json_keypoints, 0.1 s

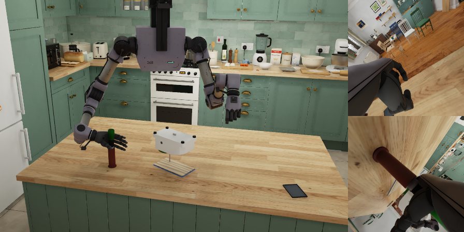R 350 -266 134, 70 70 -15, -70 63 -33, 96, tips 15 -11 123, 26 105 124, 5 106 126, -16 103 122, -38 96 106. L 500 300 313, 0 0 -100, -96 26 0, 11, tips 16 -28 108, 23 -65 110, 5 -43 74, -11 -40 66, -27 -38 59. Base. Camera 2016 -204 901, -93 14 -33, 14 99 1
{"right": {"points": [265.8, -349.8, 152.3, 390.4, -302.6, 153.3, 309.0, -229.5, 114.7], "thumb": [15.2, -11.0, 123.3], "index": [25.9, 105.2, 124.5], "middle": [5.0, 106.1, 125.7], "ring": [-15.8, 102.7, 122.3], "little": [-38.4, 95.9, 106.3]}, "left": {"points": [500.1, 300.3, 433.5, 485.4, 304.0, 313.4, 515.6, 295.8, 313.5], "thumb": [15.9, -27.9, 108.0], "index": [22.5, -65.1, 110.1], "middle": [5.0, -43.3, 73.8], "ring": [-11.3, -40.1, 66.0], "little": [-27.0, -37.6, 59.2]}, "base": [0.0, 0.0, 0.000]}

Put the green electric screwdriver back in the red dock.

{"right": {"points": [259.0, -358.1, 152.1, 383.5, -310.5, 153.4, 302.0, -237.6, 114.6], "thumb": [15.0, -11.4, 123.3], "index": [26.1, 104.5, 124.6], "middle": [5.0, 106.7, 125.5], "ring": [-16.1, 105.9, 121.6], "little": [-39.4, 101.0, 103.3]}, "left": {"points": [500.4, 300.2, 433.7, 485.6, 304.0, 313.6, 516.1, 295.6, 313.8], "thumb": [15.8, -27.9, 108.0], "index": [22.5, -64.5, 110.1], "middle": [5.0, -43.6, 73.8], "ring": [-11.3, -40.0, 65.9], "little": [-27.2, -37.6, 58.6]}}
